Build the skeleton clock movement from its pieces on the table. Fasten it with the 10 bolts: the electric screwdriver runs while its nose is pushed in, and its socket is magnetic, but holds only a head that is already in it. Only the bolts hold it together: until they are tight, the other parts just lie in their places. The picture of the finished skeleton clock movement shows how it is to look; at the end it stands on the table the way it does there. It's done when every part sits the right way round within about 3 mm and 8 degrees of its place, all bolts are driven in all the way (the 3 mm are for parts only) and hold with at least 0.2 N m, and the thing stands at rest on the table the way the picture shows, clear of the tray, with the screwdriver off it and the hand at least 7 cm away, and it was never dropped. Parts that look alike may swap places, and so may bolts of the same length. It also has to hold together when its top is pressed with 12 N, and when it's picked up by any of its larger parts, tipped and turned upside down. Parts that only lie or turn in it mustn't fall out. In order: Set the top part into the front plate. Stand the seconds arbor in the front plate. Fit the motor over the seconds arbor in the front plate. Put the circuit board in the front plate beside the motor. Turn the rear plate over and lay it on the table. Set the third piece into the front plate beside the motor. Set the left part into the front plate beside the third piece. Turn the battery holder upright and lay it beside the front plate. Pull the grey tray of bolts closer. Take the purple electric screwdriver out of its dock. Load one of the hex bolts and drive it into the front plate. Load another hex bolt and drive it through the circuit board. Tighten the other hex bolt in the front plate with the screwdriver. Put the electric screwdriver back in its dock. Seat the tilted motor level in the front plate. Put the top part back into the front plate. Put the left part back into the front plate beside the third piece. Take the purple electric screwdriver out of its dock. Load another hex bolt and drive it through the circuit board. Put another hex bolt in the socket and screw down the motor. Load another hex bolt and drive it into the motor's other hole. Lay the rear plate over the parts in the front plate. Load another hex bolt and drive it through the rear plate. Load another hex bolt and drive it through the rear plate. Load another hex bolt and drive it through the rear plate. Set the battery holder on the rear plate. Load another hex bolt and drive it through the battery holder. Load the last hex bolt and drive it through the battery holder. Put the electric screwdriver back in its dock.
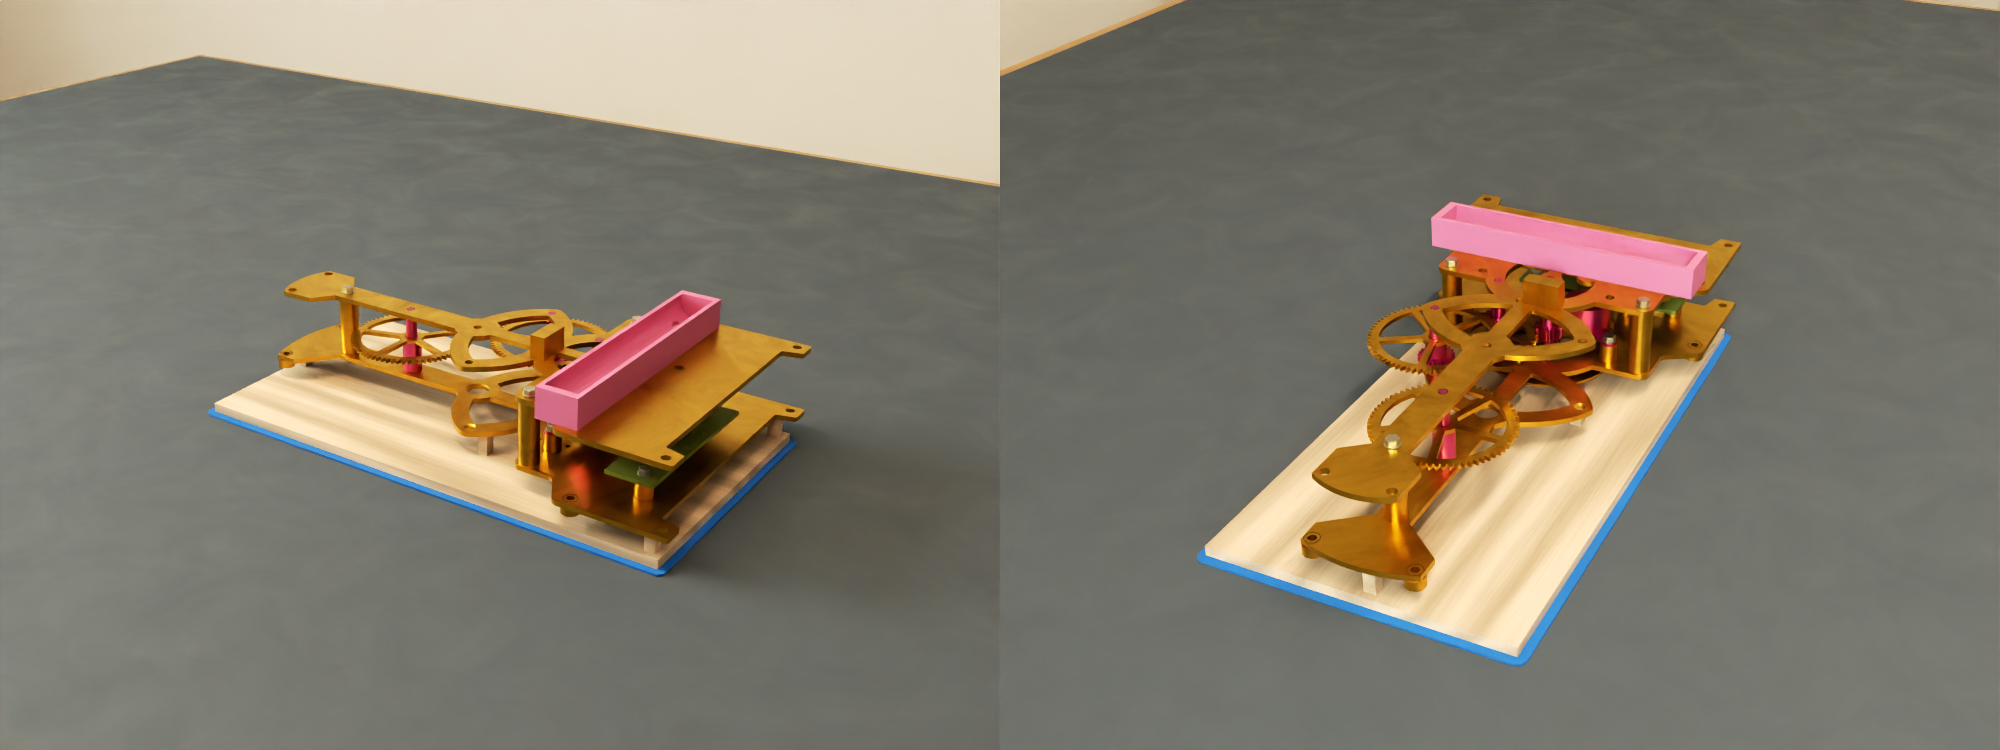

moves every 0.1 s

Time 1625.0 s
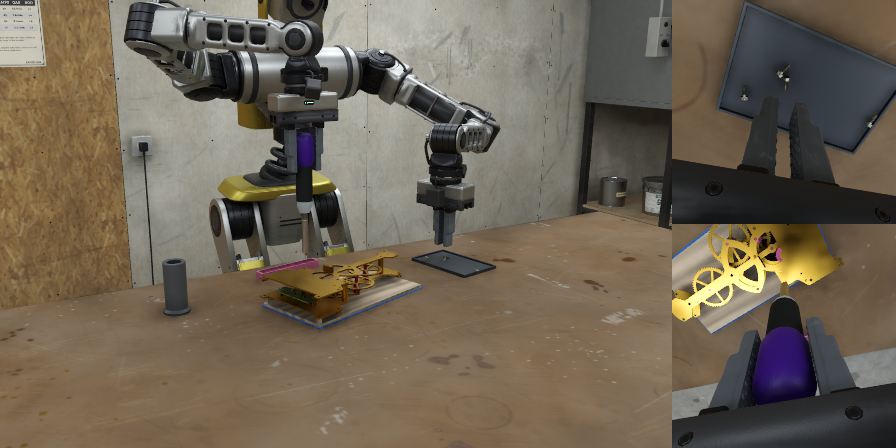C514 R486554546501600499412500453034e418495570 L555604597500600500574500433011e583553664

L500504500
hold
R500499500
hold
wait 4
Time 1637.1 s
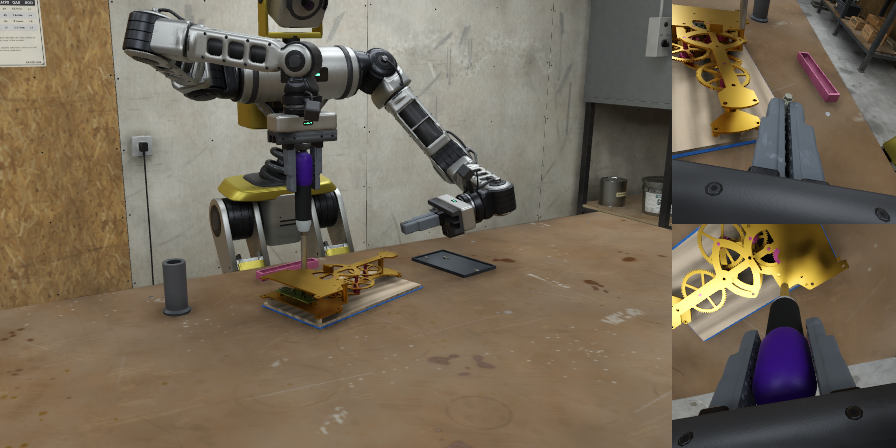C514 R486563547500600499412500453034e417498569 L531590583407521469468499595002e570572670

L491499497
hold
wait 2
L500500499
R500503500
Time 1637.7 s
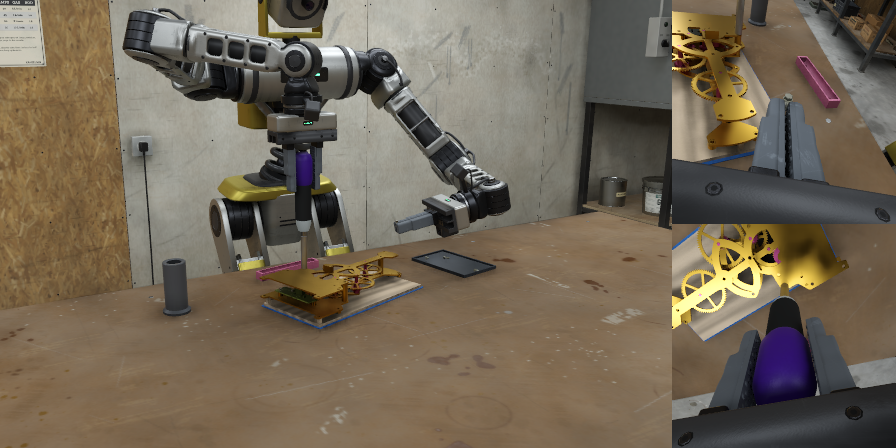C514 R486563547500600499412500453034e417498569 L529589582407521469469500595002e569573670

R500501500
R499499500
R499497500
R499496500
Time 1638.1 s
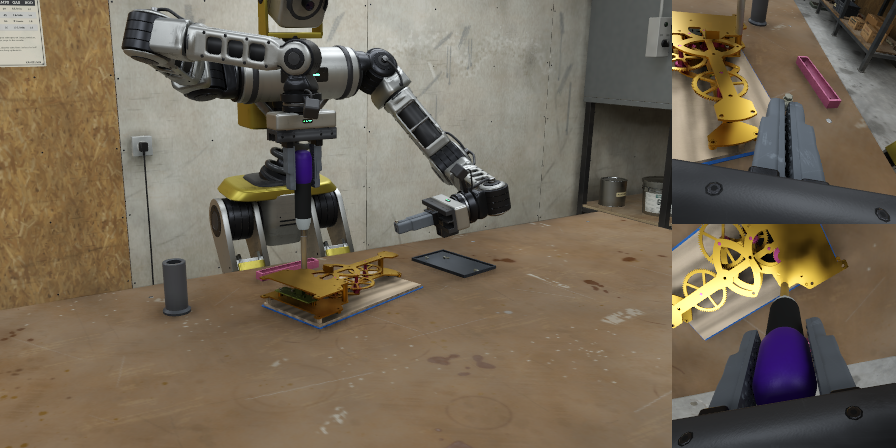C514 R486562547501600499412500453034e417498569 L529590582407521469469500595002e569573670

R500494500
R500492500
R500492500
R500495500
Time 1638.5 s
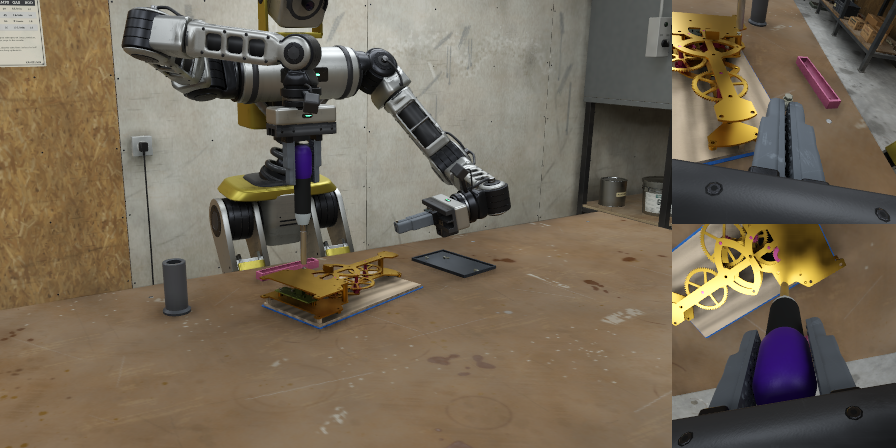C514 R486560547500600499412500453034e417497570 L529589582407521469469500595002e569573669

hold
hold
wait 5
R500496500
R501486500
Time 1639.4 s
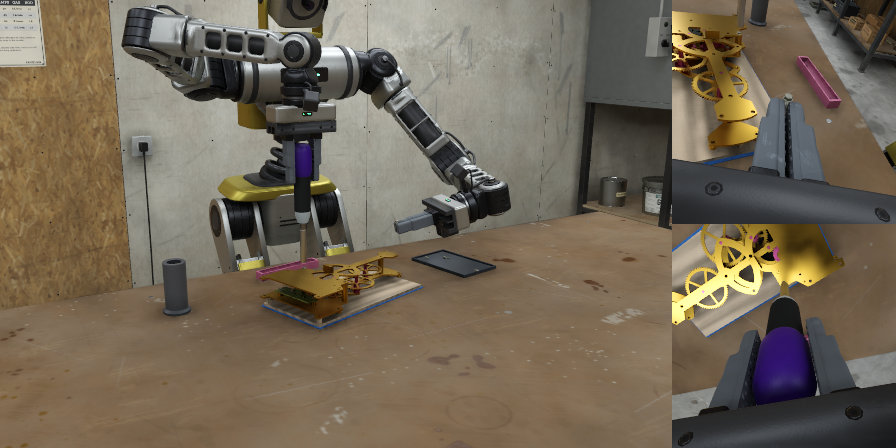C514 R486558547500600499411500453034e417497570 L529590582407521469469500595002e569573669

R501476500
R501474500
R500477500
R500482500
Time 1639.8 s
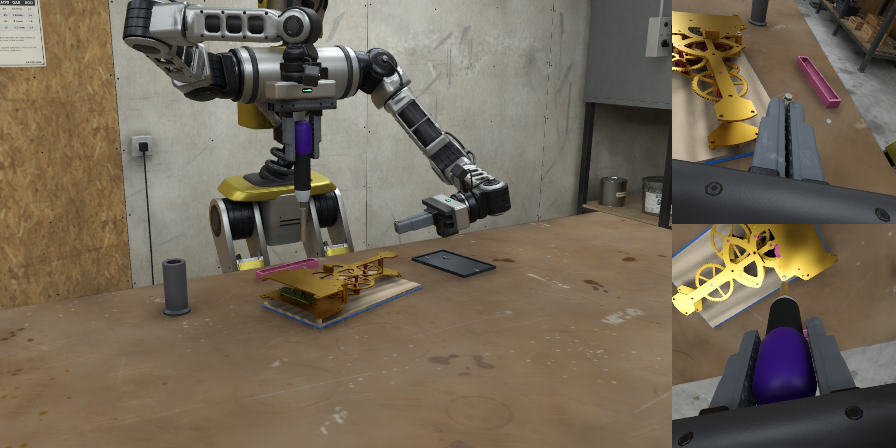C514 R486548547500600499412500453034e417493571 L529590582407521469469500595002e569573670

R500487500
R500493500
hold
hold
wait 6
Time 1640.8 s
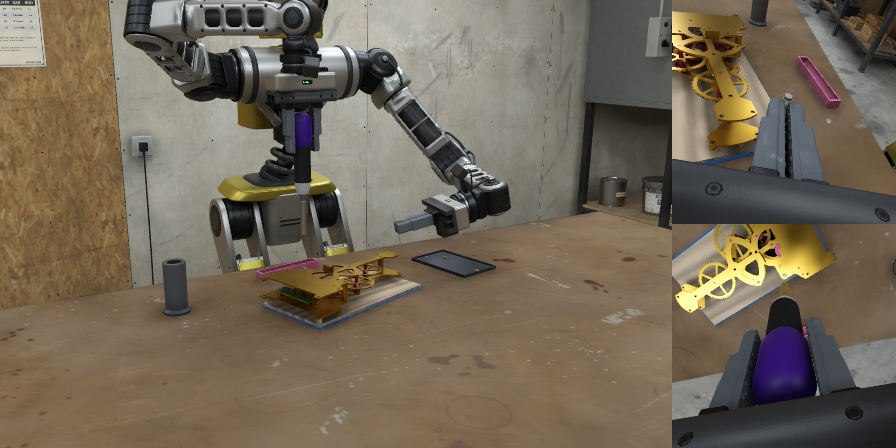C514 R486546547500600499412500453034e417492571 L529590582407521469469500595002e569573669

hold
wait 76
R507498506e506495501
R518496514
R529494522
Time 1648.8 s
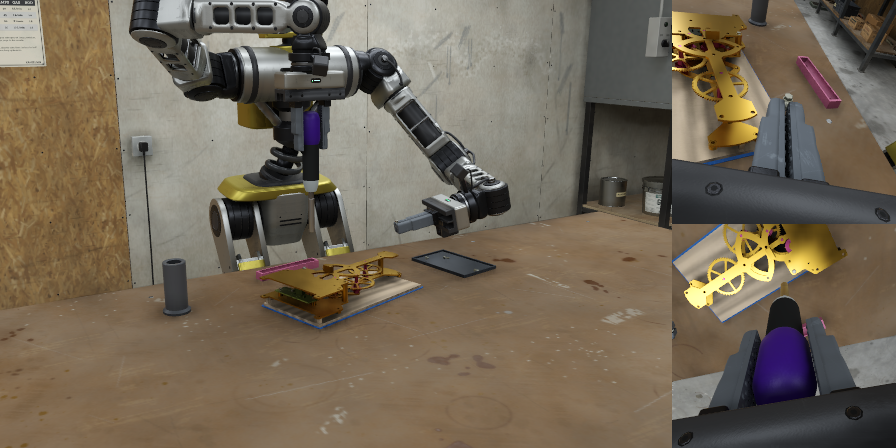C514 R491545551500600499412500453034e420491572 L529590582407521469469500595002e569573669

R535494527
R537494530
R538493531
R539492532
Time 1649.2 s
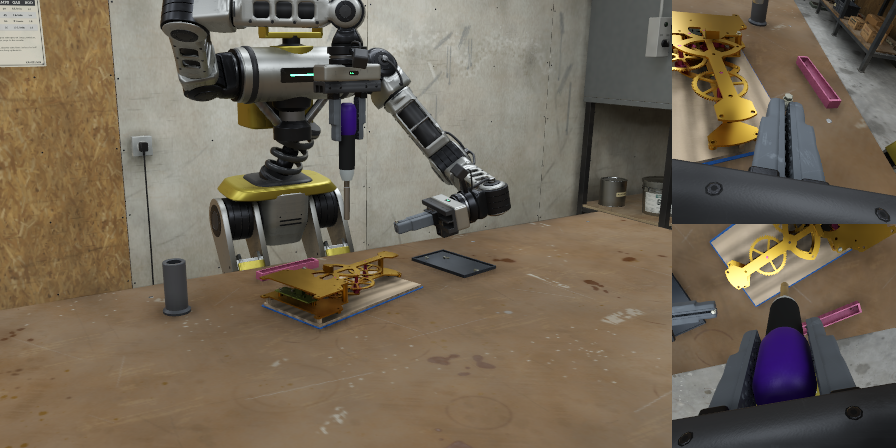C514 R507543564500600499412500453034e433488573 L529590582407521469469500595002e569573669

R539491531e537491511
R539491530
R538492529
R533499526
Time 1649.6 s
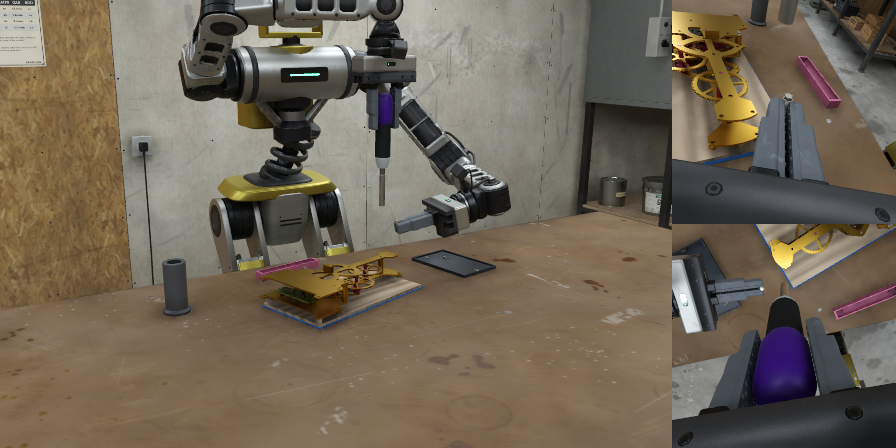C514 R524540577500600499412500453034e450485578 L529590582407521469469500595002e569572669

R526507520500499500500
R516512512
R507514504
R502511500
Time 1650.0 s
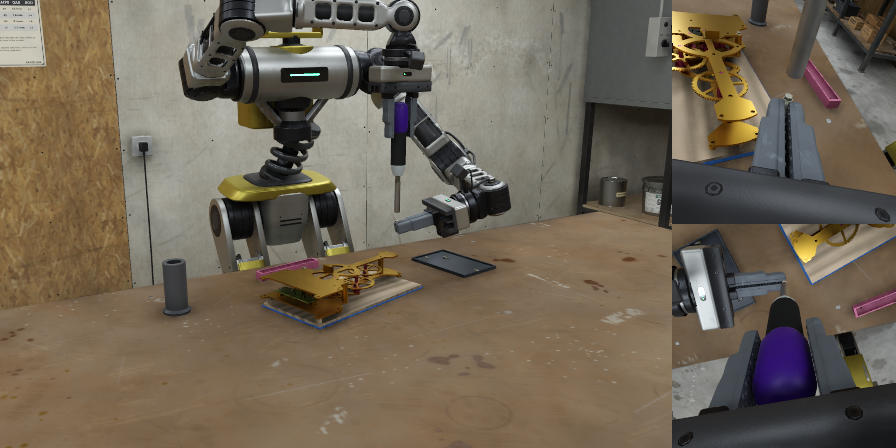C514 R530545581500600499412500453034e457488581 L529590582407521469469500595002e569573669

hold
hold
hold
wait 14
R500501500
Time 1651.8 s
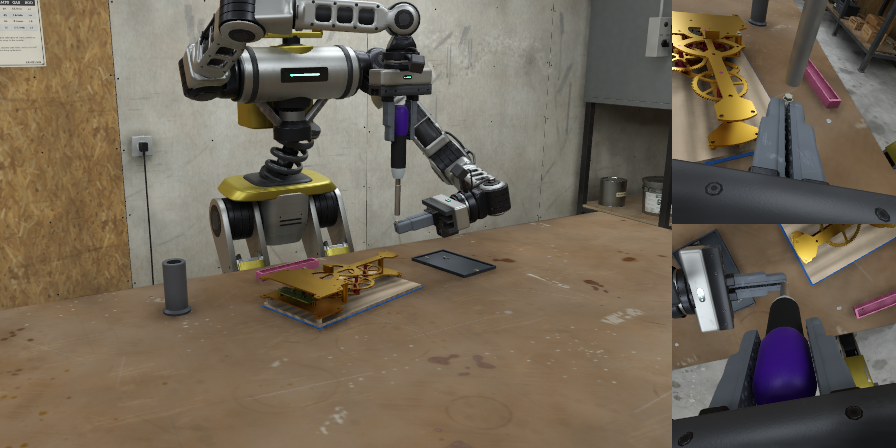C514 R530546581500600499412500453034e458488581 L529590582407521469469500595002e569573669

R500503500
R499504500
R499504500
R499505500
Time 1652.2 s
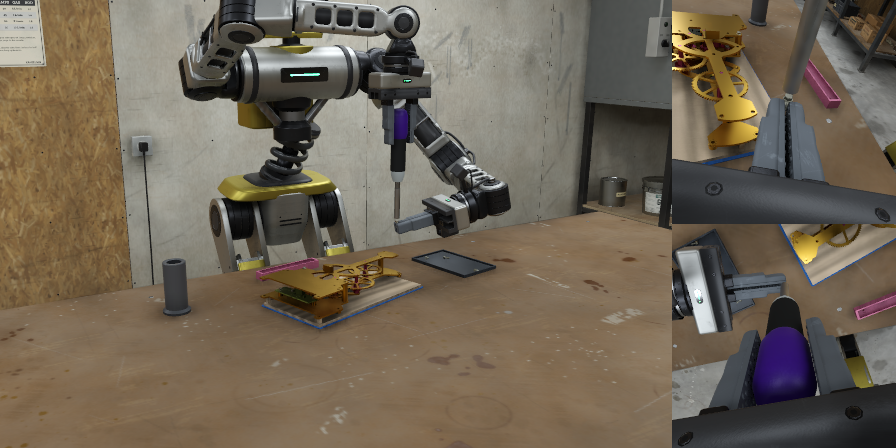C514 R530548581500600499412500453034e457489580 L529590582407521469469500595002e569573669

R499507500
R499508500
R500509500
R500507500 L500497500498500504500
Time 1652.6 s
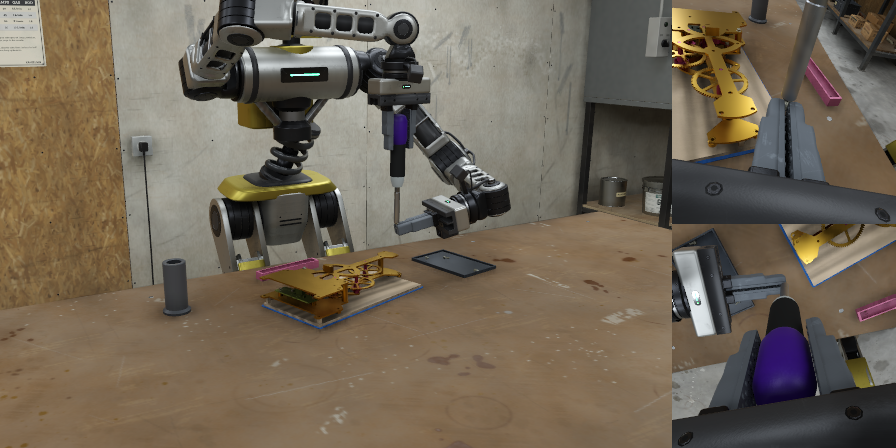C514 R530550581500600500412500453034e457490580 L529590582407521470469500595002e569573670

R501505500 L499496499496500510500
R501503500 L499496499495500513500
R502503500 L499496500495500514500
R501503502 L499496500497500510500
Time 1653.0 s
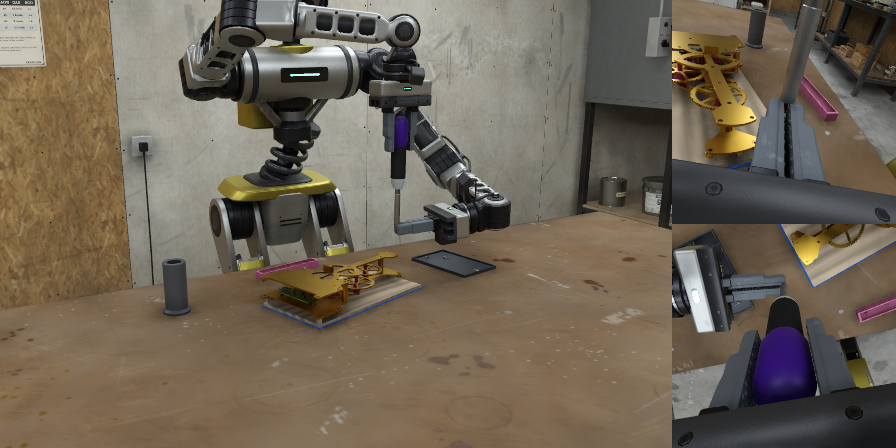C514 R530551581500600500412500453034e458491580 L529590582405505469469500595003e565575668

R499503502 L498497500498500505500
R498503502
R497503500
R498503498
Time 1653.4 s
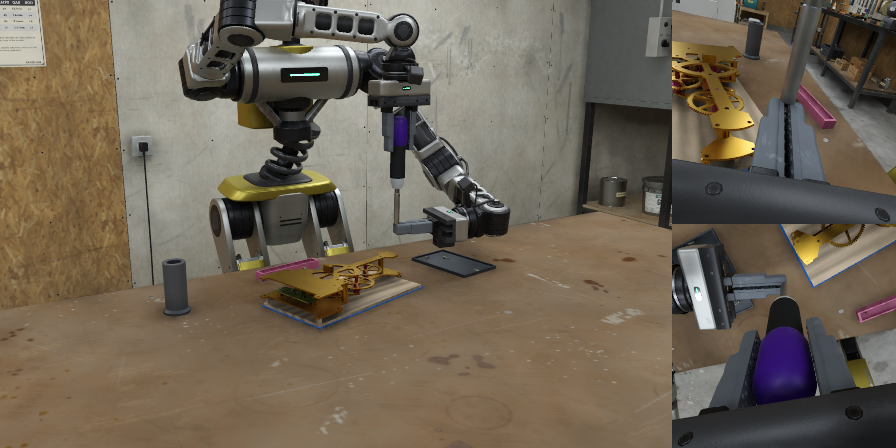C514 R530551581500600499412500453034e457490579 L529590582405501469469500595003e564576668

R499503497
R501503498
R502503499
R502503500
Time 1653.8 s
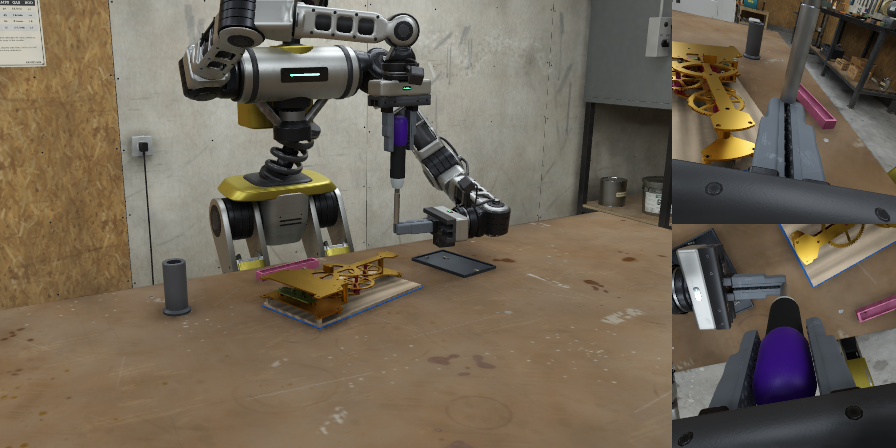C514 R530551581500600500412500452034e458491580 L529590582405501469469500595003e564576667

R500503501 L500499500
R499500502 L500498500
R499495501
R500495501
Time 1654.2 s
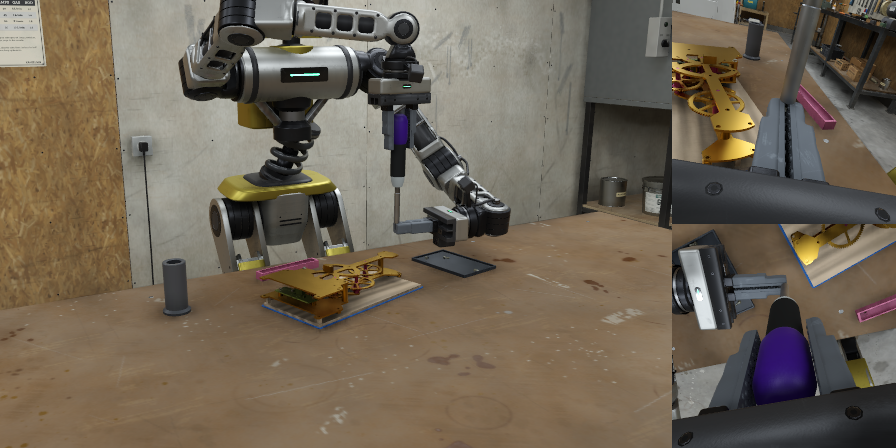C514 R530550581500600499412500453034e457490580 L529589581405500469469500595002e564575667

R500498501
hold
hold
hold
hold
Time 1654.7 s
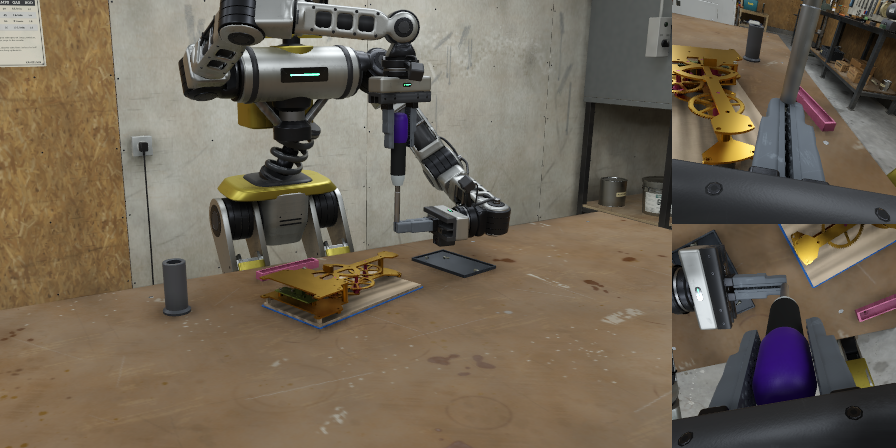C514 R530549581500600499412500453034e457490580 L529589581405500469469500595002e564576667

hold
hold
L500501500500500500518
hold
L500501500
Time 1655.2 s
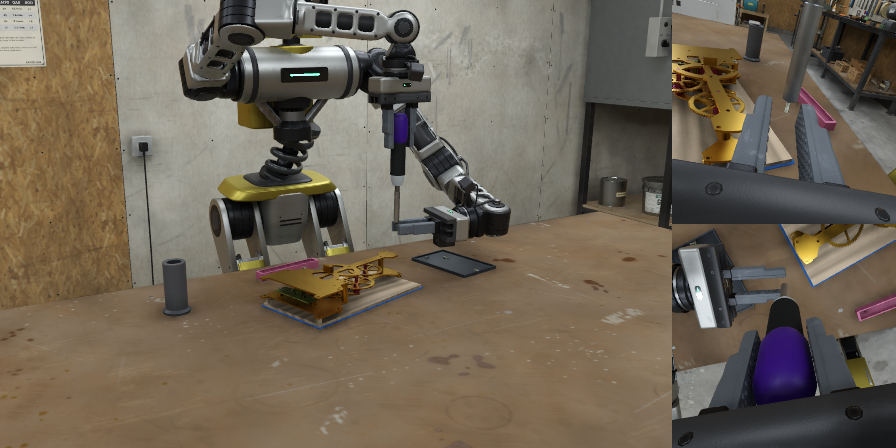C514 R530549581500600499412500453034e457490580 L529589581405500469469500595020e564576667

hold
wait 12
L502500501
R498496497 L513501505501500498500
R497492494 L525502510502500494497
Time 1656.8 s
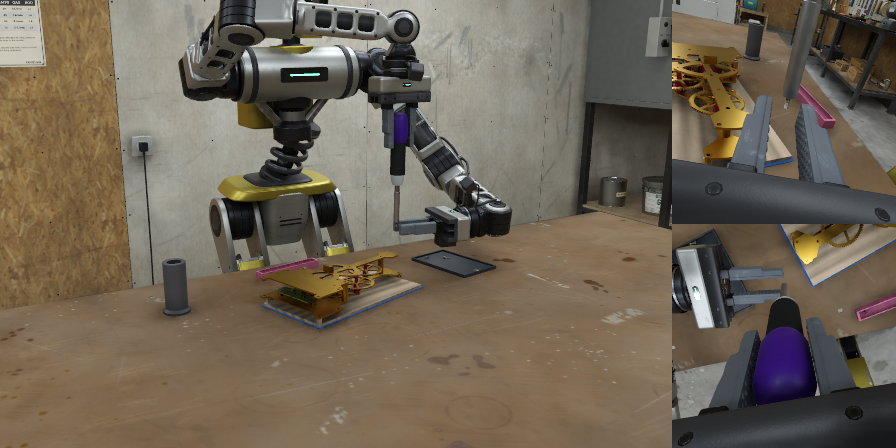C514 R530549581500600499412500453034e457490580 L529589582405500469469500595020e565575668

R496490493 L526505513504501483500
R496491493 L520509513506501471497
R493497489 L517510513507501466500
R491503485 L517511514508502465497
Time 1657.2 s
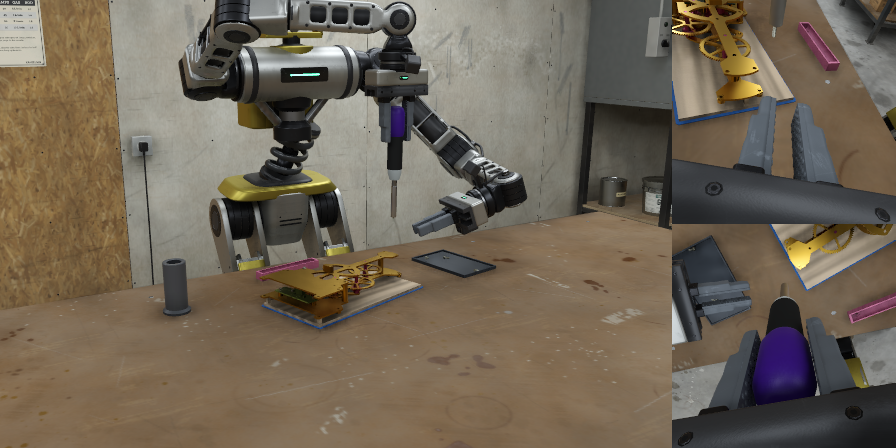C514 R528546577500600499412500453034e455489579 L540593588412538471470504595014e576568675

R491508483 L518510514508502465500
R492508483 L519510515508502465500
R492507486 L520509515509503465500e513481498
R493505488 L520507515510503465500
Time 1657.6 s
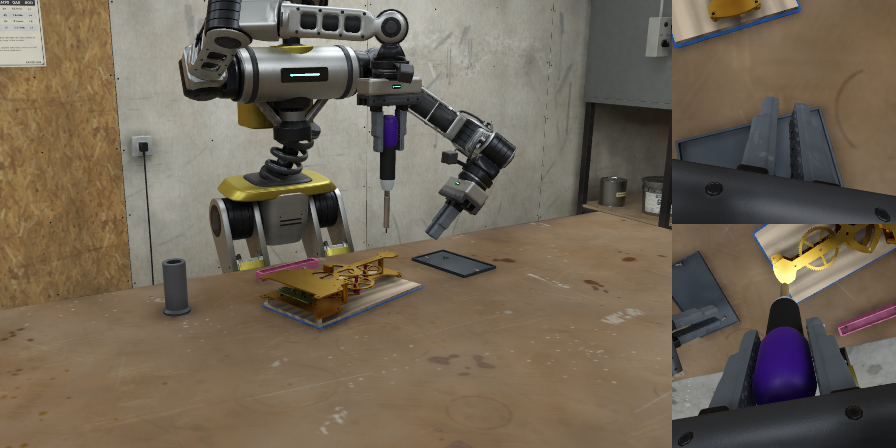C514 R524550570500600500412500453034e452491576 L549597594443580482477506597011e584559676

R494505489 L520506514510503466500
R495506490 L521505514509503468500
R496506493 L518505512508503472500
R498506497 L515506510507503476500
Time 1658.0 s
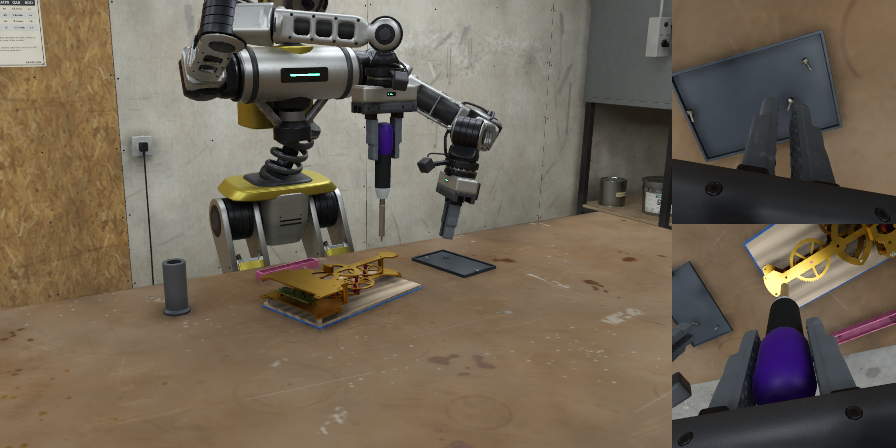C514 R522553566500600499412500453034e450493575 L557600600486599495482502598011e586552671

R499505499 L509509507504502485500
R499505499 L503512504502501494500
R499503500 L500510502
L500504500500500500500
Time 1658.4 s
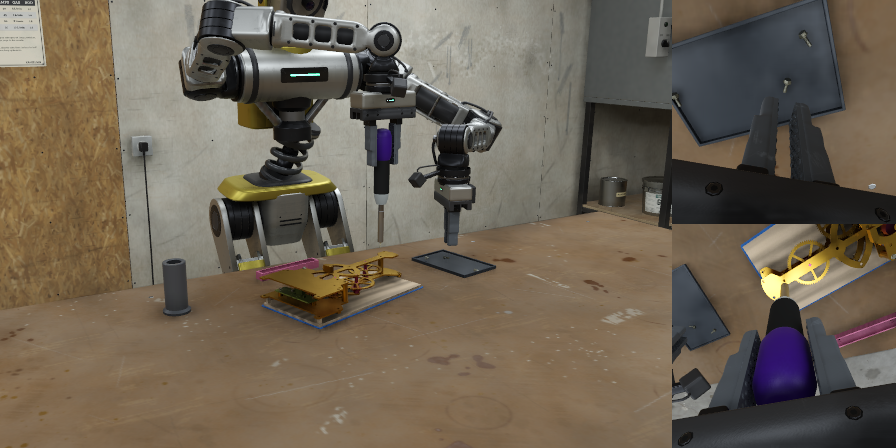C514 R521555565500600499412500453034e449494574 L560604602500600500484500599011e585553670

hold
hold
hold
hold
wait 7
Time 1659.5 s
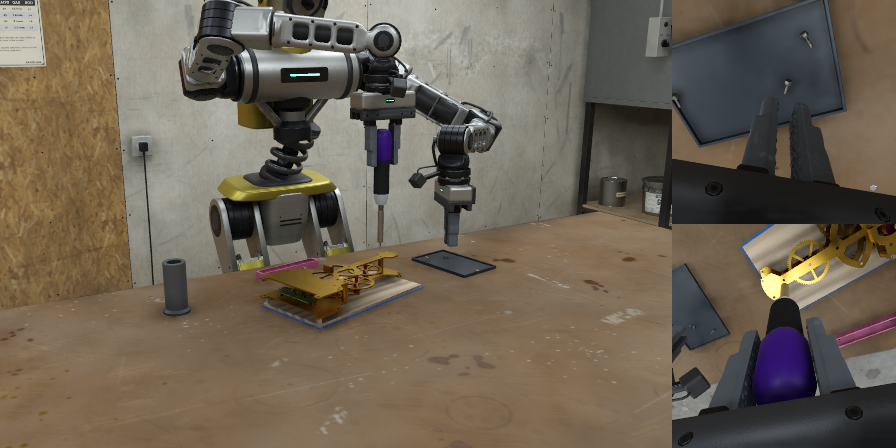C514 R521555565500600499412500453034e449494574 L560604602500600500484500599011e585553670

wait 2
L500501500
R501502500 L500508500500501500500
R501505500 L500515500
R501506500 L500515501500501500500
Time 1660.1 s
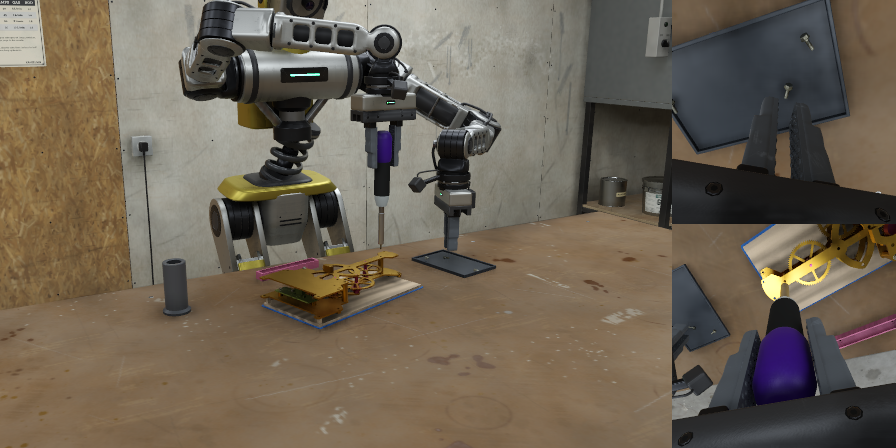C514 R521556565500600499412500453034e450495574 L560607602500600500485500599011e585554670

R500505500 L500512501
R500504500e501499501 L500509500
R500502500 L500506500
R500501500 L500503500
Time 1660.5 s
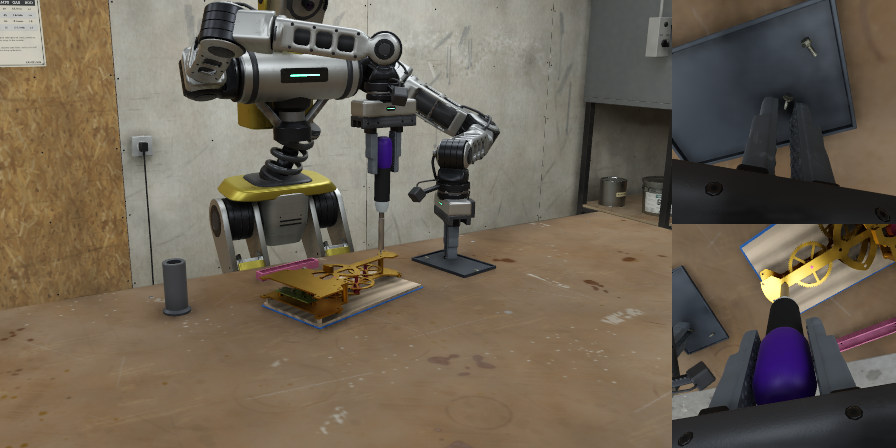C514 R522559565500600499412500453034e450495574 L560612602500600500486500599011e584555670

R500502500 L500501500500500500497
R500503500 L500500500500500500508
R500502501 L500500500500500500497
R500502501 L500500500500500500497
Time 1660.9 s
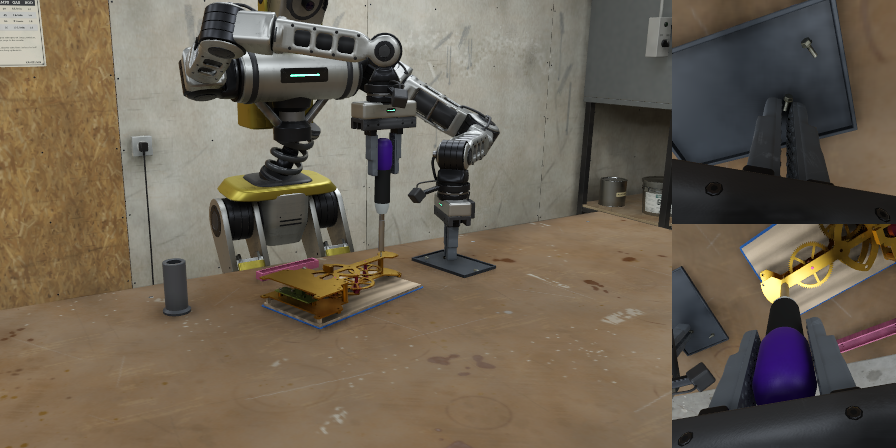C514 R522559565500600499412500453034e450495574 L560612602500600500486500599002e584555670

L500500500500500500497
hold
hold
L501500500500500500508
